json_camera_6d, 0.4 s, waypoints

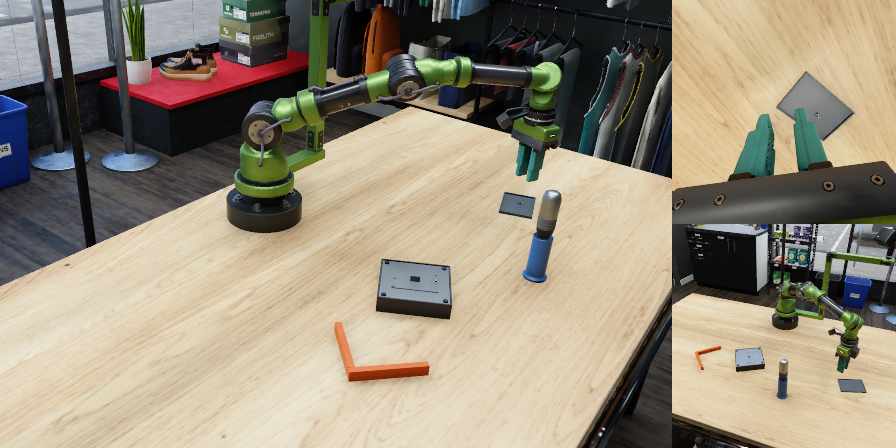R 436 -116 1554, -5 88 47, -50 -43 75, 24. Camera 732, 5 -88 -48
{"arm": {"position": [0.436, -0.116, 1.554], "rotation": [-0.865, 0.198, -0.460, -0.498, -0.435, 0.750], "gripper": 0.024}}

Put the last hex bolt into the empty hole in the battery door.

{"arm": {"position": [0.443, -0.084, 1.639], "rotation": [-0.781, 0.267, -0.565, -0.623, -0.403, 0.671], "gripper": 0.024}}
